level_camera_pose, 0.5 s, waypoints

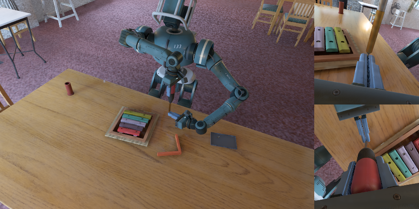R 98 701 873, -1 100 2, -65 1 -76, 35. L 106 864 867, -75 15 64, 65 0 76, 2. Base. Camera 1718, 2 67 74, 100 -3 0
R525675468499600502435501424035 L527716467425515564565500576002 B500500500

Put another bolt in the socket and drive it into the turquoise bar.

R525675468498600501463500407000 L527716467425515564565500576000
